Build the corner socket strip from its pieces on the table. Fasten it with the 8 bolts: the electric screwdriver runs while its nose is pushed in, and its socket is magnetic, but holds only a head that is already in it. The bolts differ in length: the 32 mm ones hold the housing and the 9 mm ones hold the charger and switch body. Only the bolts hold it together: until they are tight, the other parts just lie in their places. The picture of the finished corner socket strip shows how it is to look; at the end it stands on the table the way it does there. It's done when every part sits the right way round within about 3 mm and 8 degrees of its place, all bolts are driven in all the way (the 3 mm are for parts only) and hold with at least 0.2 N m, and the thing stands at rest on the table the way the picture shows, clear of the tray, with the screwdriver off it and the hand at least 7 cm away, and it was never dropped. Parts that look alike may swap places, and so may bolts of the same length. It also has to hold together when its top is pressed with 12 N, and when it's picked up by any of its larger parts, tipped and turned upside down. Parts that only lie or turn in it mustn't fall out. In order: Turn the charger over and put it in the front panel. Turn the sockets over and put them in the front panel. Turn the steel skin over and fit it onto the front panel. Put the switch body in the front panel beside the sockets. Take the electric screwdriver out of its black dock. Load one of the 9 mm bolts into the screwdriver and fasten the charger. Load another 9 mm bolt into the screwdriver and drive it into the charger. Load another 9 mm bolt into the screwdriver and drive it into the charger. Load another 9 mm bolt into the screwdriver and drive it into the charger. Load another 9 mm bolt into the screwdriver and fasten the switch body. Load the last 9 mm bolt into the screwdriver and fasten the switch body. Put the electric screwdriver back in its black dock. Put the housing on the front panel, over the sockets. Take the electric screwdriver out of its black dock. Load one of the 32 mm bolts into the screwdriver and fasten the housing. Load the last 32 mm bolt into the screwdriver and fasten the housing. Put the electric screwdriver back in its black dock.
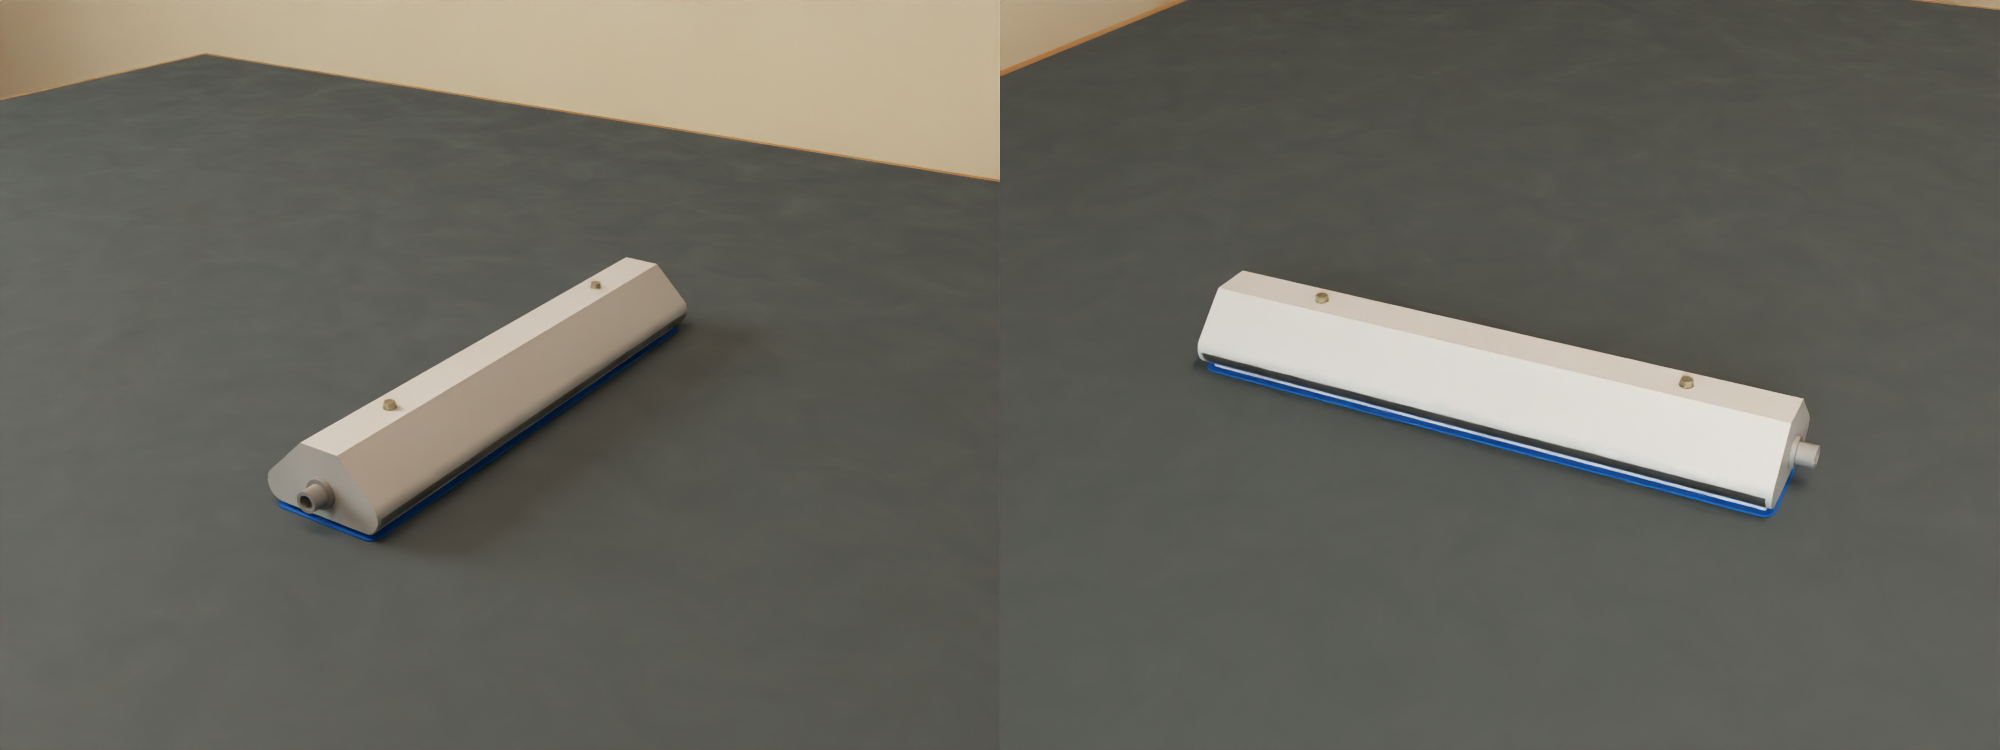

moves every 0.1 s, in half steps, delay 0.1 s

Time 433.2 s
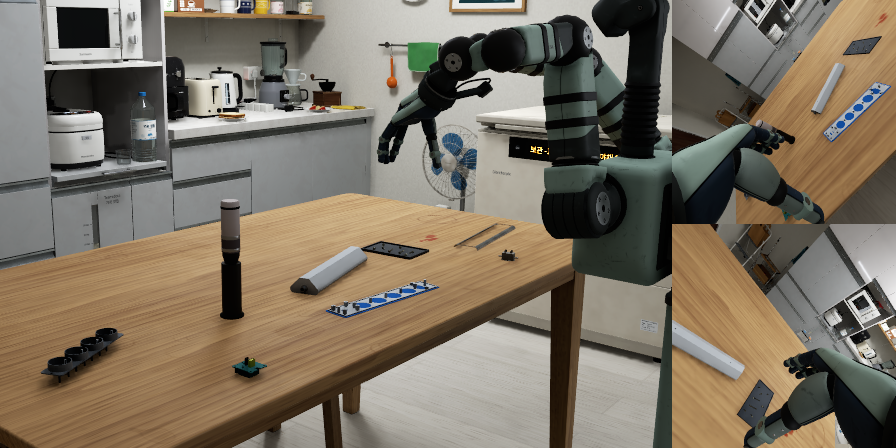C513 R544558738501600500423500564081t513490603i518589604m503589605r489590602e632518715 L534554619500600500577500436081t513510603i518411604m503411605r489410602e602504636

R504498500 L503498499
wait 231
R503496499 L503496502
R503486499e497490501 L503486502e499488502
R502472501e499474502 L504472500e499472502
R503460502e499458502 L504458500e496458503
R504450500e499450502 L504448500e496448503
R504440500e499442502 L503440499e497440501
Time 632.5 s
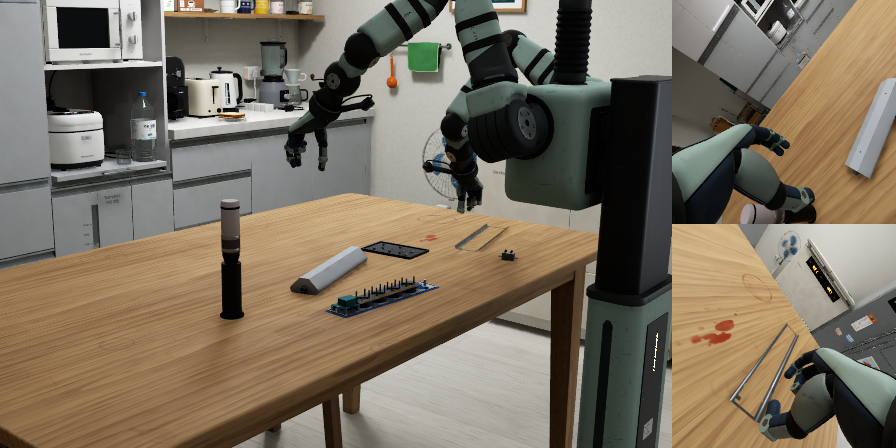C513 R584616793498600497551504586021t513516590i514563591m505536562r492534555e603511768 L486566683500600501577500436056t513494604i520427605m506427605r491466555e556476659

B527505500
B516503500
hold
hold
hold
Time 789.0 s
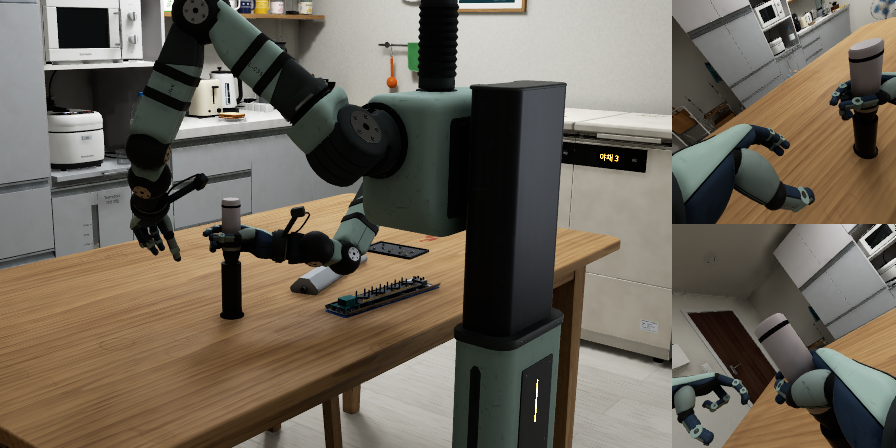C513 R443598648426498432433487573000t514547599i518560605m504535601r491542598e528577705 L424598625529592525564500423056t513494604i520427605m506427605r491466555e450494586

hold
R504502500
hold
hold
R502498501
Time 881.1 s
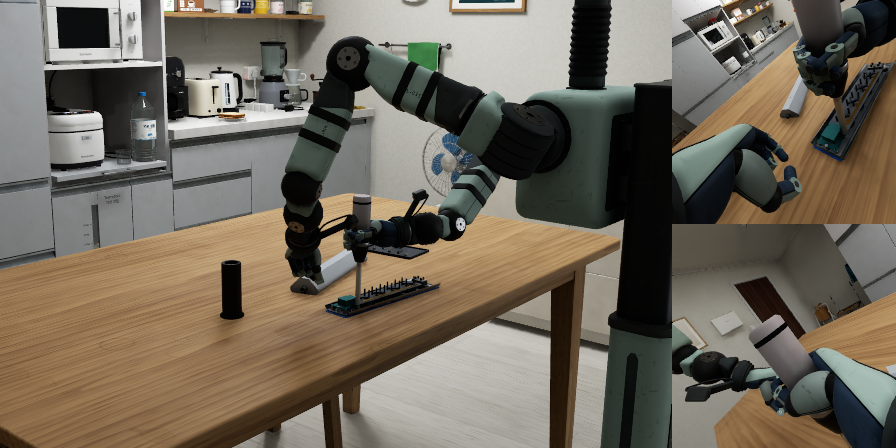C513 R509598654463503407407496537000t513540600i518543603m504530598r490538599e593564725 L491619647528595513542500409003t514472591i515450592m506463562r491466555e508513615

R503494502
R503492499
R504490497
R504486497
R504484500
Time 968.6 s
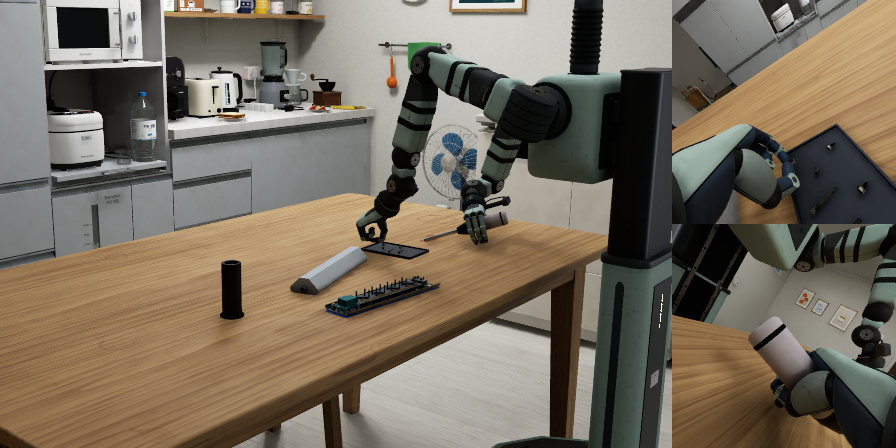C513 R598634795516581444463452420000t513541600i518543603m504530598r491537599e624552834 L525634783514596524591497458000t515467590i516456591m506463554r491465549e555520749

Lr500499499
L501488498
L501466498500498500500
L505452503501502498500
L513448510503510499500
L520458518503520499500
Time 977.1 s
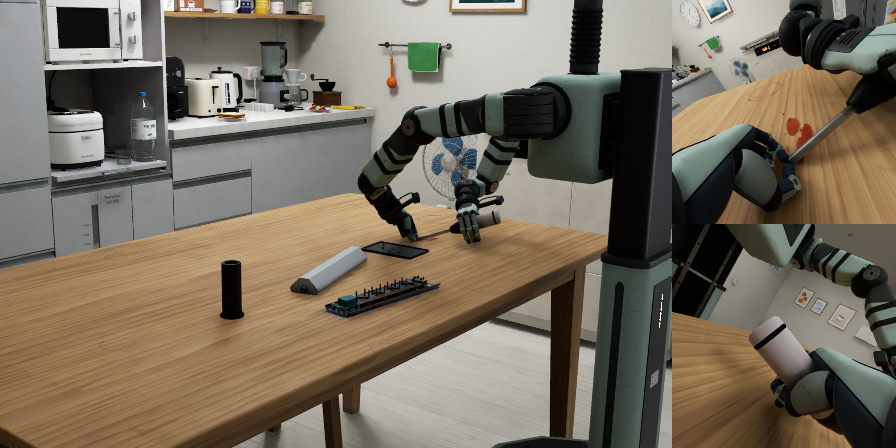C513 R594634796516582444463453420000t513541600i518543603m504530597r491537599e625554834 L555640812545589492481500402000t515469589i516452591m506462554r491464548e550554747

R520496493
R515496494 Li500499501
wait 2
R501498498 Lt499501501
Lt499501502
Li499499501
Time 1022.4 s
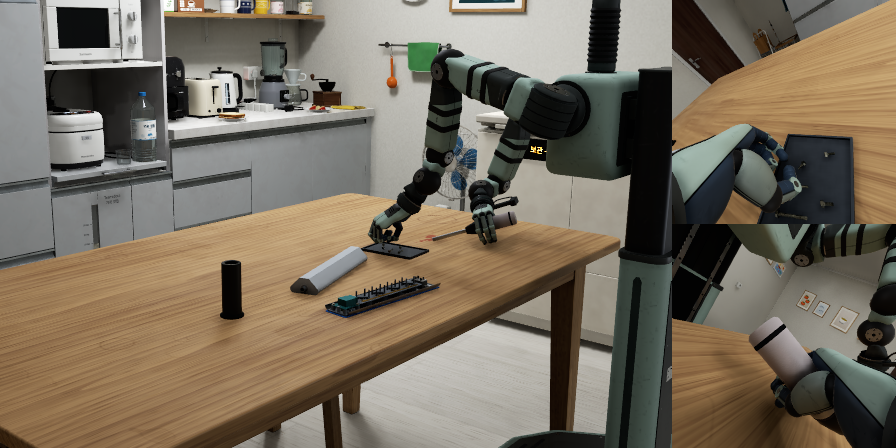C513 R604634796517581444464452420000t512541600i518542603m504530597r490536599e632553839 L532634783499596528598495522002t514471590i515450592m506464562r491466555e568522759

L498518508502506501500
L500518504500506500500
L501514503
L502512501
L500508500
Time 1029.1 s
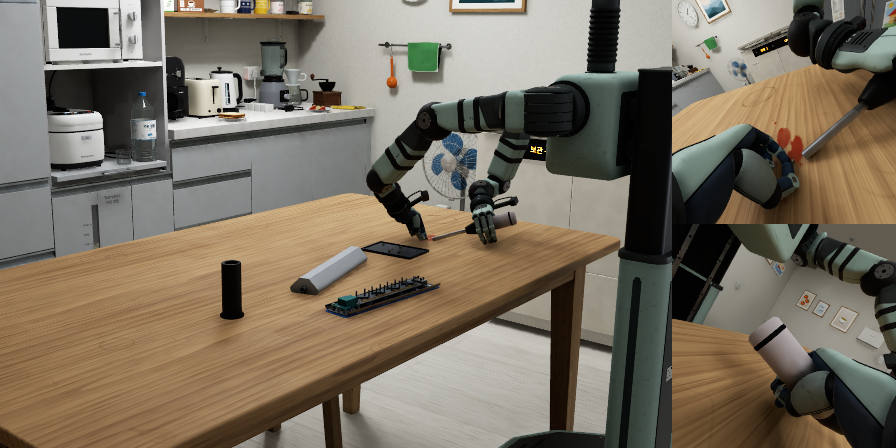C513 R604634796517581444464452420000t512541600i518542603m504530597r490537599e632553839 L561639813546589491481500402000t515466590i516456591m506463554r491464548e560552754

hold
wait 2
L501500498
L502502497
L502504497t501497499
L505504496
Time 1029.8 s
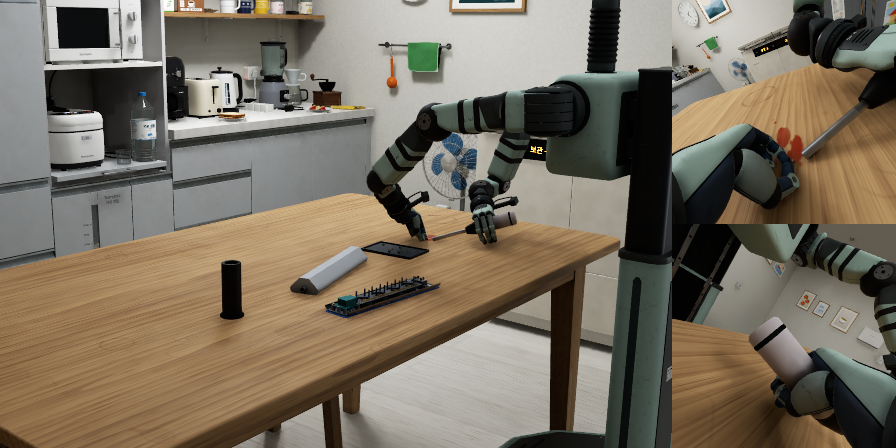C513 R604634796517581444464452420000t512541600i518542603m504530597r490536599e632553839 L561640813546589491481500402000t515466590i516456591m506463554r491464548e560552754

Lt500497499
hold
hold
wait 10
R498496499
R493496501
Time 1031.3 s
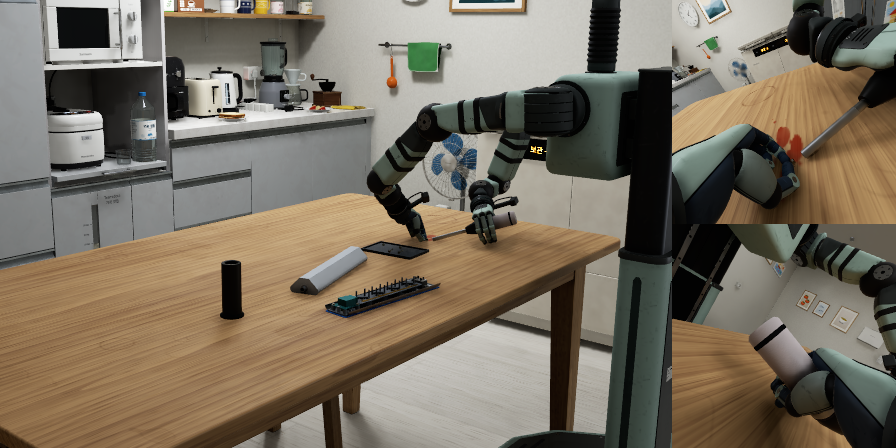C513 R604634796517581444464452420000t512541600i518542603m504530597r490536599e632553839 L561640813545589492481500402000t515467590i516456591m506463554r491464548e560553754

R490498501 L505504496
R487498502 L505502496
R487498502
R487496502
R490496501
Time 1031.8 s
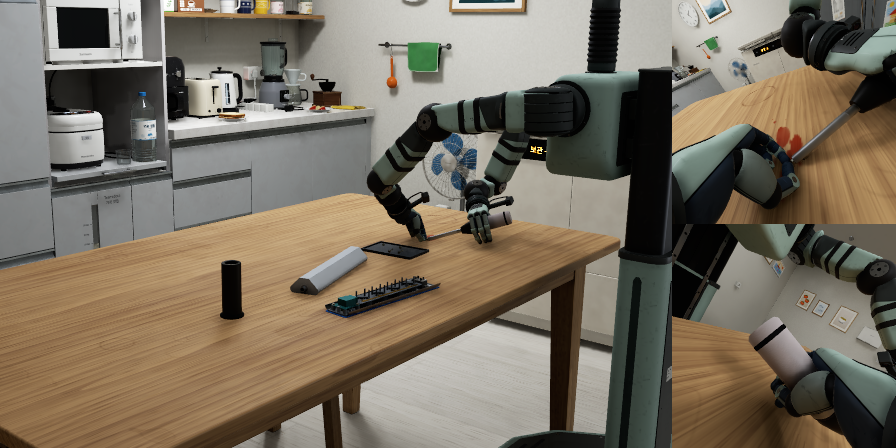C513 R601634797517581444464452420000t512541600i518542603m504530597r490536599e632555839 L561640813545589492481500402000t515467590i516456591m506463554r491464548e560553754

R487496502 L505504496
R486498501
R485498503
R486498501
R490496501 L507504495498502499500t501498500
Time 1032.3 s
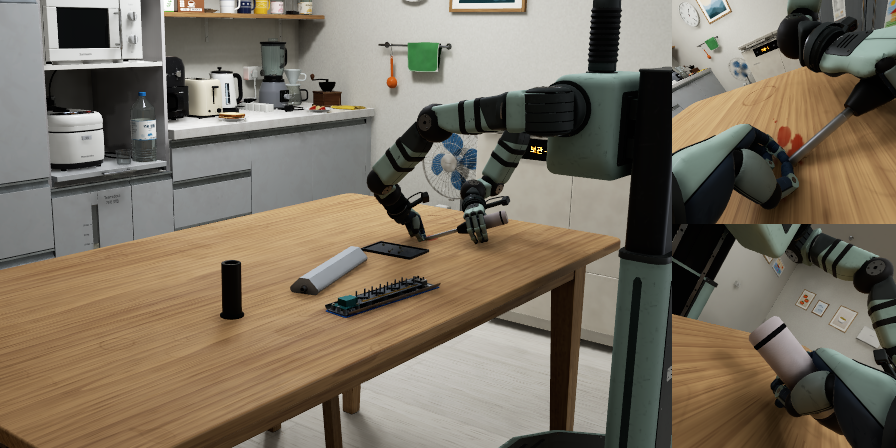C513 R598634797517581444464452420000t513541600i518543603m504530597r490536599e633557838 L560640813545589492482500402000t514466589i516455591m506463554r491464548e560553754

hold
hold
Lm500500501r500500501
hold
hold
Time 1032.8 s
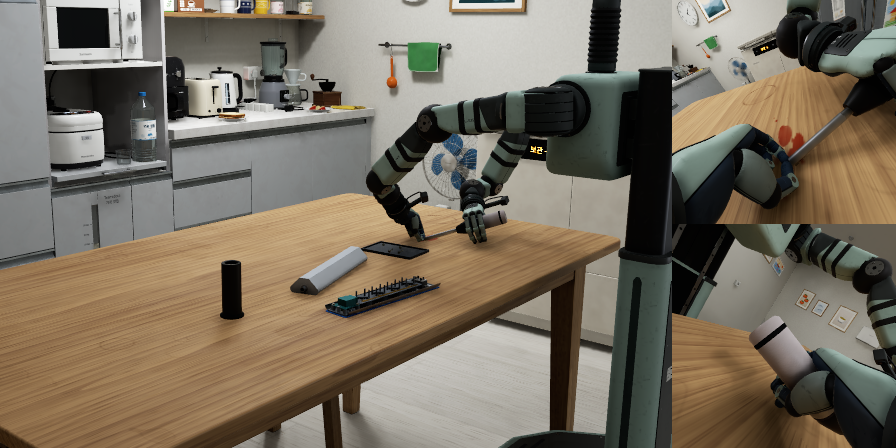C513 R598634798516581444464452420000t513541600i518543603m504530597r490536599e633557838 L560640813545589491481500402000t514466590i516455591m506463554r491464548e560553753

hold
hold
hold
Lt500499500i500502499
R497496498 Lt500501500i500499500
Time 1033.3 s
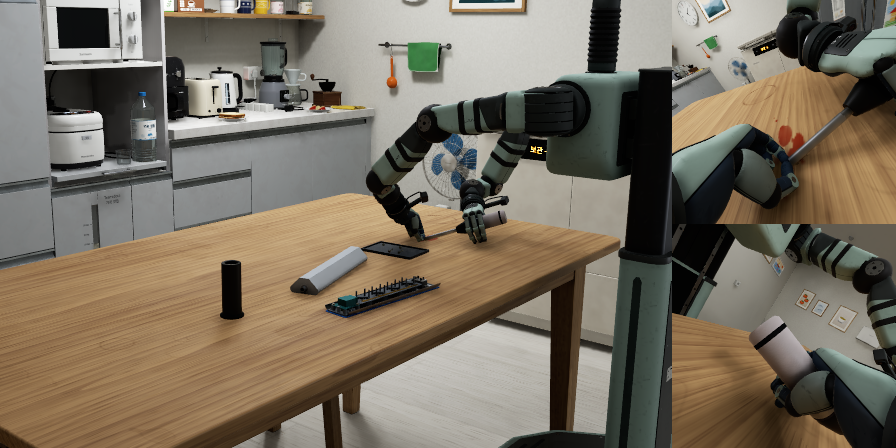C513 R597634798516581444464452420000t513541600i518543603m504530597r490536599e633557838 L560640813545589491481500402000t514466590i516455591m506463555r491464549e560553753

hold
Lt500502500i500499500
hold
Lt500503501i500498501
R498496499 Lt500503501
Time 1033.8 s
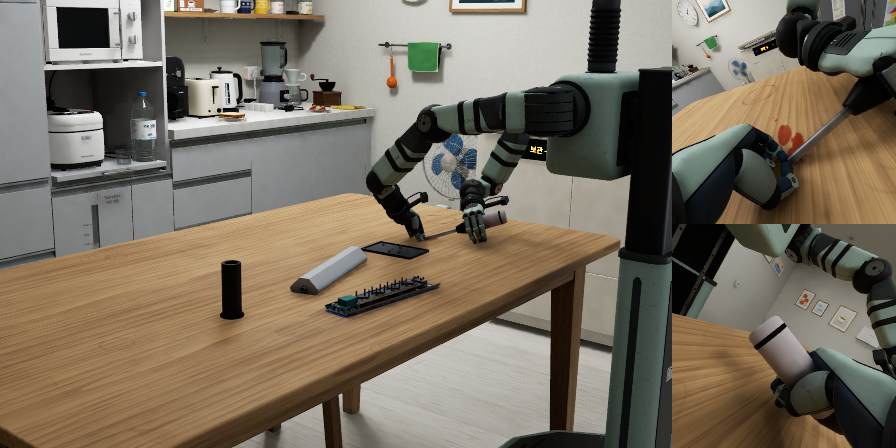C513 R597634798516581444464452420000t513541600i518543603m504530597r490536599e633557838 L560640813545589491481500402000t514466588i516454591m506463555r491464549e560553753

Lt500504501
R502498497 Lt501504502i500498501
R507498495 Li499497501
R512496495
R516496495 L511502497t501503502
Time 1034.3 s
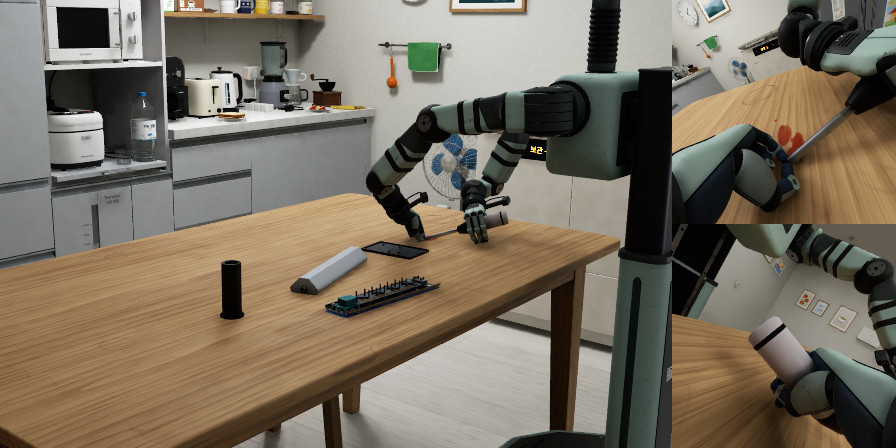C513 R599634797516581444464452420000t513541600i518543603m504530597r490537599e632556838 L560640813545589491481500402000t514468589i516453591m506463555r491464549e560553753

R520496493
R523496492 Lt500502502i499498502
R517496494
hold
hold
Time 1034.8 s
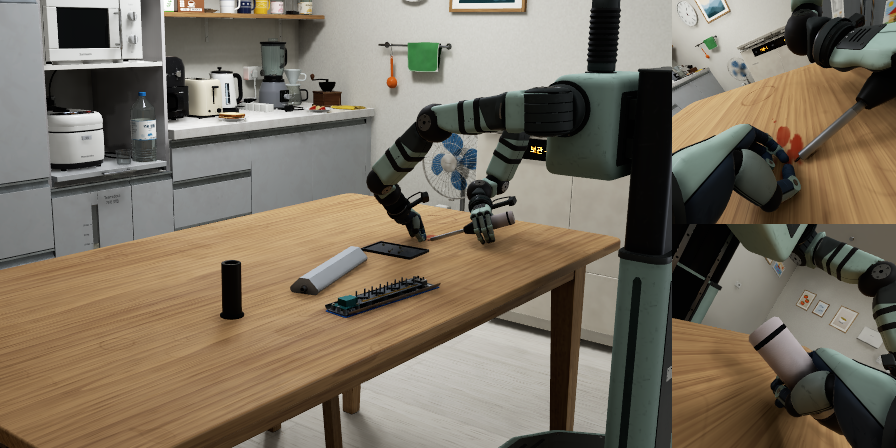C513 R603634796517581444464452420000t513541600i518543603m504530597r490537599e632554839 L561640813545589491481500402000t514469590i515452591m506463555r491464549e560553754

L506504497500500500500
Lt500501502
hold
hold
hold
L506504497t500501501
hold
Li500499501
hold
hold
Lt500500501
hold
hold
hold
hold
Lt499500500i499499500
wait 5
Lt500499501i500500501
hold
hold
R501488498 L504500497
R501470498 L499492497
R496452491500504496500 L492480498t499499500
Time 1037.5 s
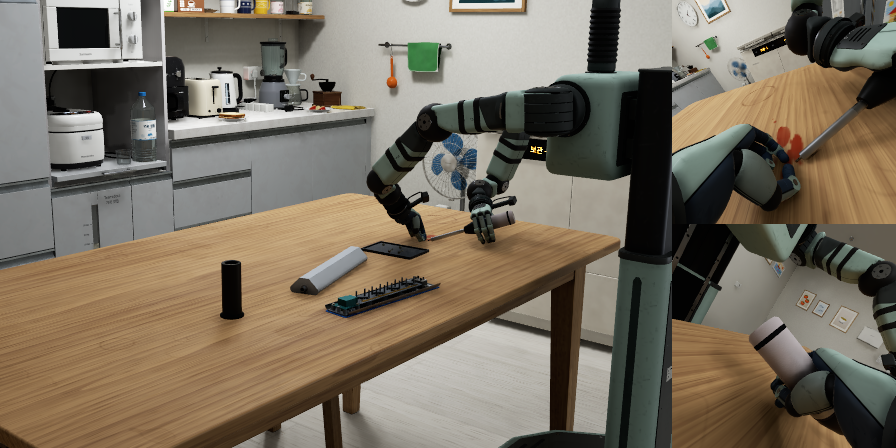C513 R603633796517581444464452420000t513541600i518543603m504530597r490537599e632553839 L561640813545589491481500402000t514469590i515452592m506463555r491464549e560553754

R488440477500512488500 L486468497t500500499m500500502r500501502
R478434465499520481500 L483460493502496501500t500501500m500501504r500501504
R472430459498524476500 L482454487501492503500i500499499m500500505r500501505
R468430459496526475500 L484448484501488503500m499500505r500501504
R465432460495526476500 L487446479500486504500t501501500r500501503
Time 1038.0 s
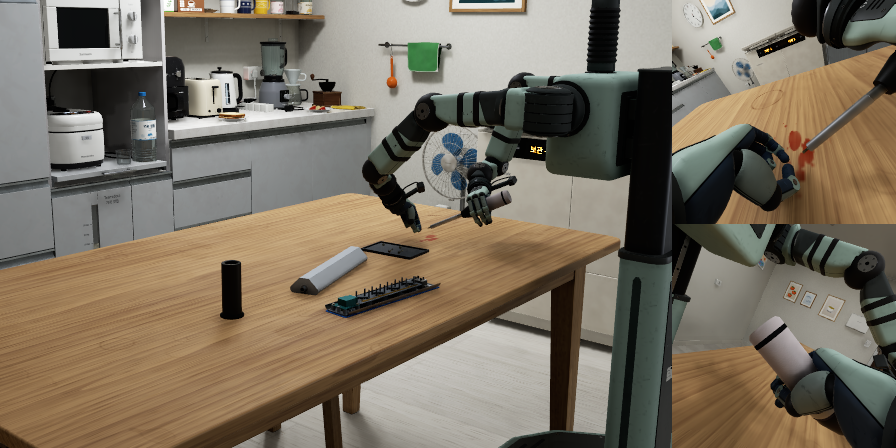C513 R598619790520578440448457426000t513541600i518543603m504530597r490537599e629537837 L557632812545589493484500401000t514469590i515452592m506463558r491465552e558545754

R462434462492526477500 L489444475500486504500
R461434464490526476500 L490444474500486504500m500500501
R459436463489526478500 L489446471501486503500m500500501
R458440465488526480500 L487448465501486503500
R454444467487526479500 L486452460501486503500m500500501
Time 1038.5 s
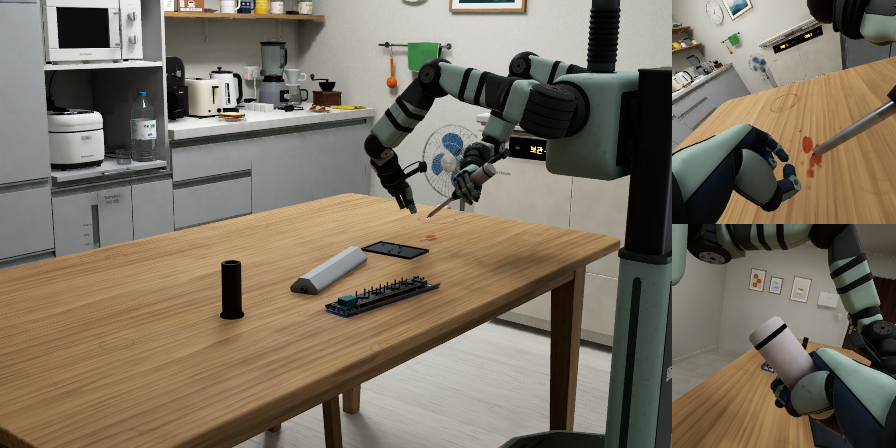C513 R588602780521568430424467445000t513541600i518542603m504530597r490537599e629524834 L553618806542591499497500400000t515470590i515451591m505463561r491466555e560525753

R451444468486528481500 L484460454500486504500e509454489
R451448468485528482500 L483468449498486503500t500502500i500499500
R453454474482526483500 L480474445498486503500
R453458478481526485500 L479482443500486504500
R453462481481526485500 L479488443500486504500
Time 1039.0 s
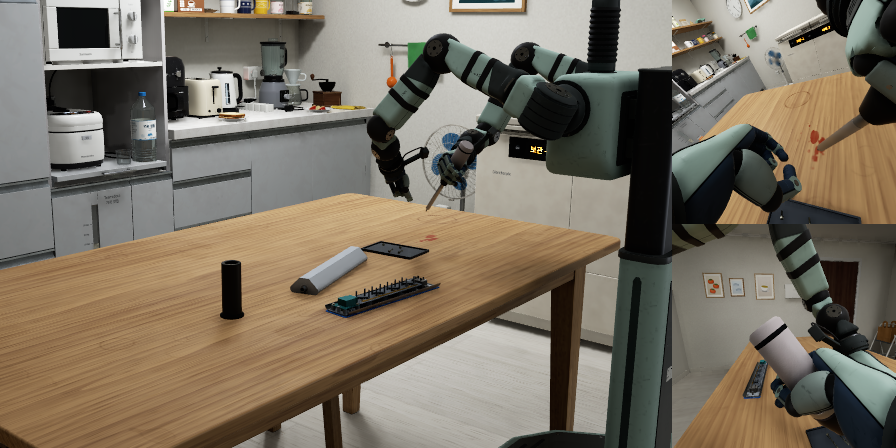C513 R576589771516555418409476467000t513541600i518542603m504530597r490537599e629519833 L548609796539592503509500400001t515470590i515450591m505463562r491466555e562512749

R456466480480526487500 L479494443498486503500
R457470483479528488500 L477498443498486503500
R459472486478528490500 L478502442501486503500
R464476491477528492500 L478502442501486503500
R466480495476526493500 L478500442498486503500
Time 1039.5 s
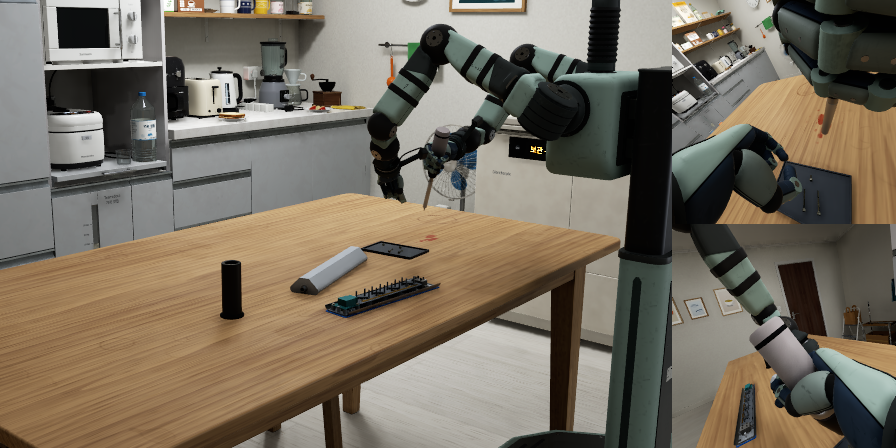C513 R562579766499534406401486496000t513541600i518542603m504530597r490537599e628520833 L541607779535593509524500403003t515472590i515450591m505463562r491466555e559507742

R468484496475526495500 L478498444498486503500
R470486499477528496500 L479500447498486503500
R474490501476528498500 L482500451498486503500
R480496503478526499500 L484500454498488503500
R485500503479524500500 L487500463498490503500e491504488
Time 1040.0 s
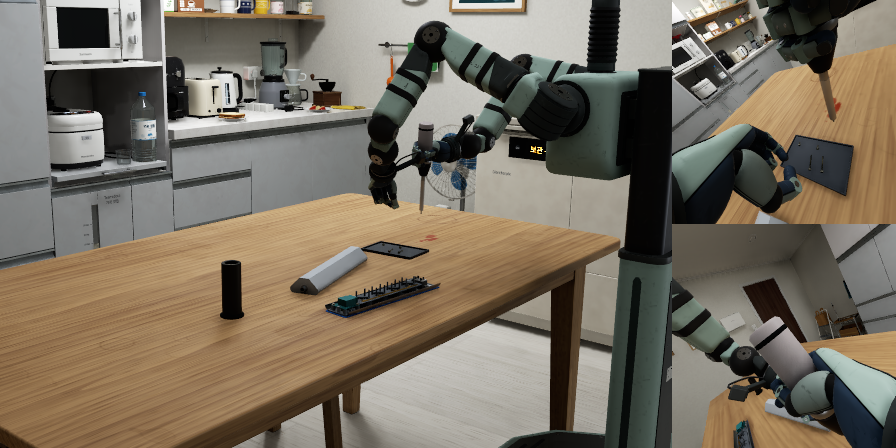C513 R553575765479515403402493520000t512541600i518542603m504530597r490537599e627528834 L535608766531594511535500406003t515472590i515450591m505463562r491466555e556506735

R490508501483518502500 L489500471499492502500
R496520495490510501500 L493500475499494502500
R501522494 L497498485
R503510495 L499498493
hold
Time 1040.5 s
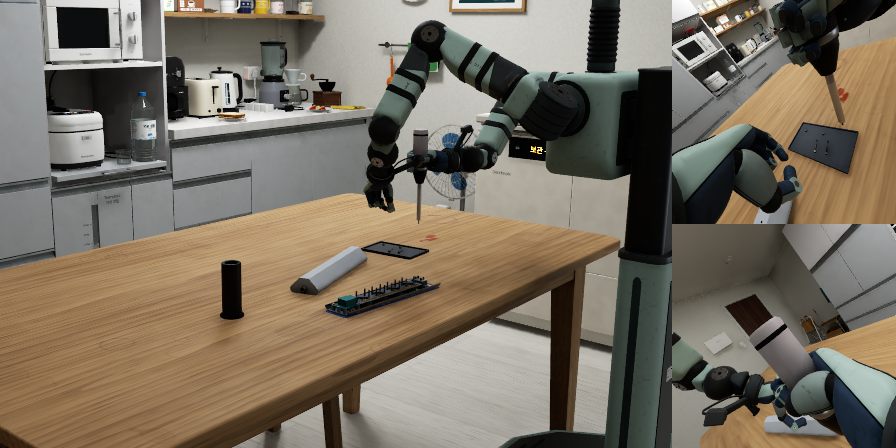C513 R548578765464500407407498536000t512541600i518542603m504530597r490537599e625538833 L532608757529595513542500409003t515472590i515450591m505463562r491466555e554506732

hold
hold
hold
B499502500
B498507500
B496514500
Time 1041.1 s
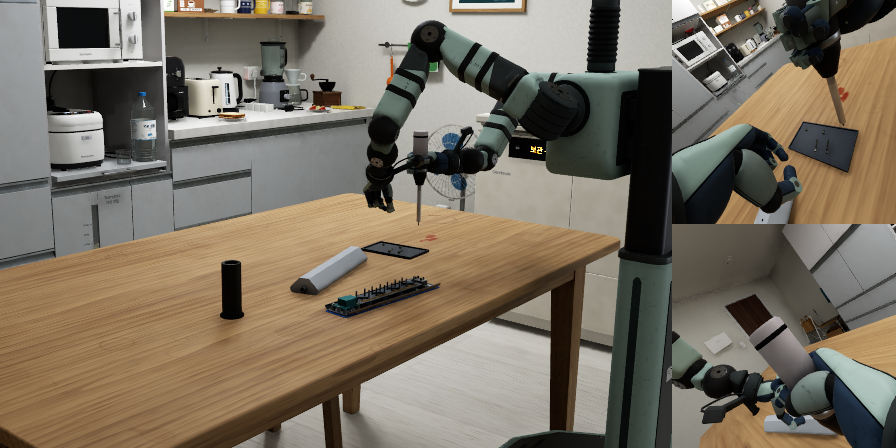C513 R548578764464500407407497536000t512541600i518542603m504530597r490537599e625538833 L531608757528595513542500409003t515472590i515450591m505463562r491466555e554506731

R500498496503500499500 B493522500
R499498493 B490529500
B488536499
B486543499
B484549499
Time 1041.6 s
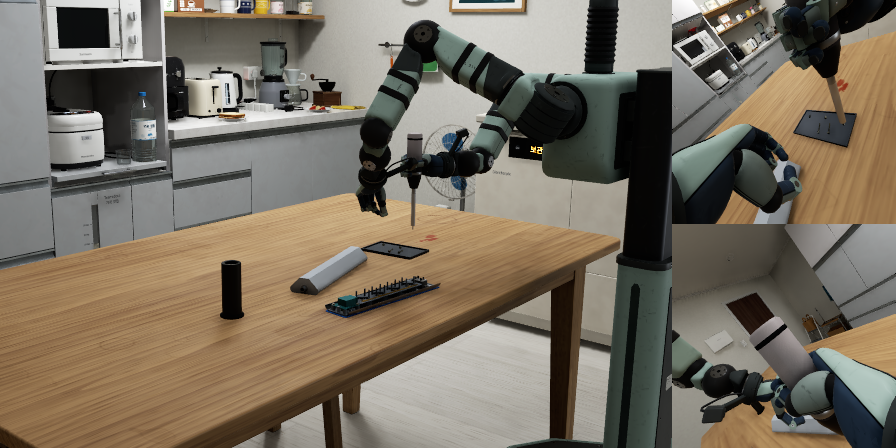C513 R543578750464501407407497536000t512541600i518542603m504530597r490537599e620538821 L526608743528595513542500409003t515472590i515450591m505463562r491466555e549506719

B482553500
B481557500
B480561500
B479564499
B479566499
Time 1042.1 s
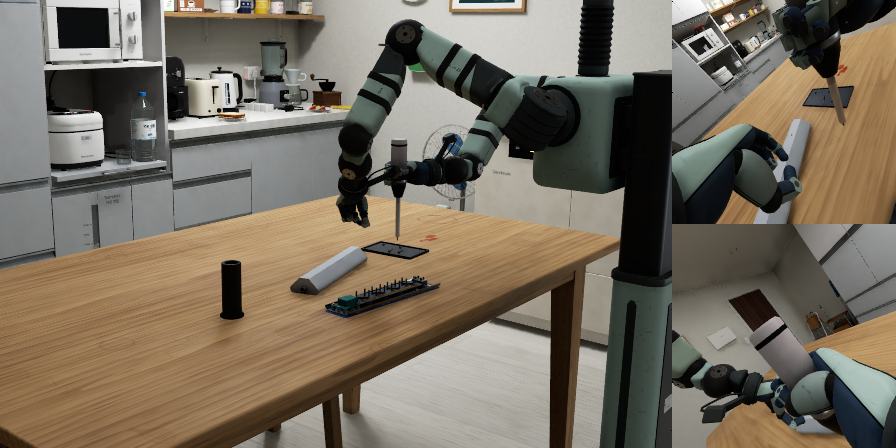C513 R531578721464501407407497536000t512541600i518542603m504530597r490537599e609538793 L514608714528595513542500409003t515472590i515450591m505463562r491466555e537506691

R503498499 B478566499
L503498499 B478566499
B478565499
B479564500
B480561500
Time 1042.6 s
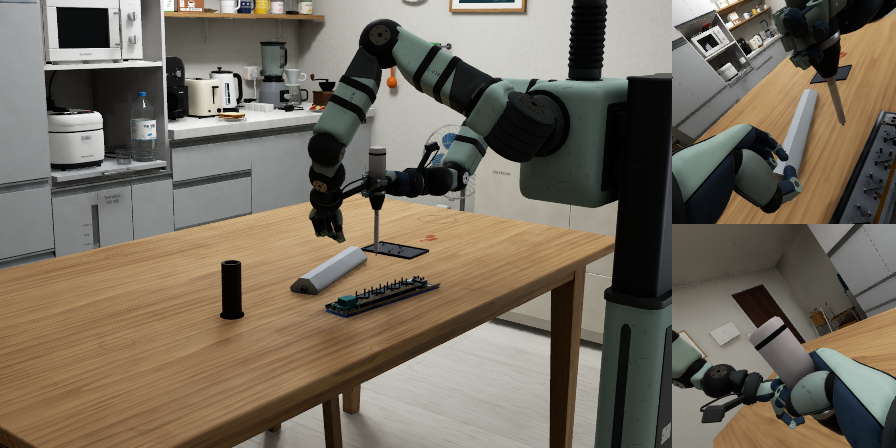C513 R517578687463501407407497537000t512541600i518542603m504530597r490537599e596538759 L500608680529595513541500409003t515472590i515450591m505463562r491466555e523506657

B482558499
B483553499
B484548500
B486542500
B488536499
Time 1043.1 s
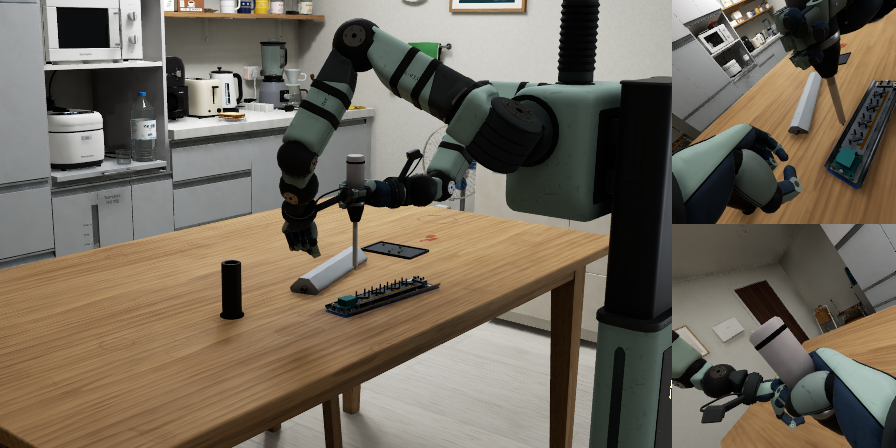C513 R506579661463501407407497537000t512541600i518542603m504530597r490537599e584538730 L490608654529595513541500409003t515472590i515450591m505463562r491466555e512506629

B490529499
B493522500
B496514500
hold
hold
